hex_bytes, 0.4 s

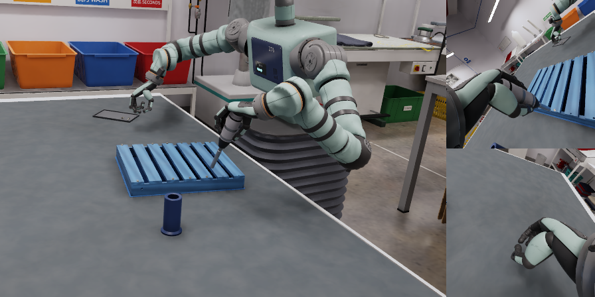R -235 495 1624, 20 92 -35, -97 24 7, 0, tips 15 31 91, 15 48 91, 5 36 62. L 45 383 1163, -31 92 24, 86 37 -34, 26, tips 12 -18 104, 20 -56 105, 5 -57 106. Base. Camera 567, 3 35 94, 100 -9 0

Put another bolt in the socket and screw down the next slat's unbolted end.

47EA756DB6BE65BA36FFF8008008008008008008008008008037FD800800800800DCB800800800800800800800800800800800800
